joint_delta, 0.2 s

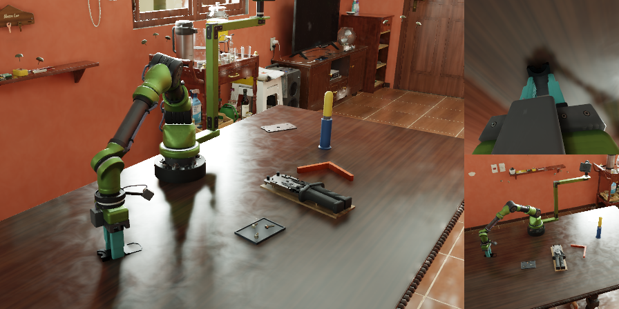R joints 53 50 -22 81 4 62 14, 197 -467 13, 0 0 -100, -93 36 0, 27. Camera 1021 -1156 658, -54 76 -36, 82 58 1

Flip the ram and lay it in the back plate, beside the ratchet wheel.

R500500500500500500500473
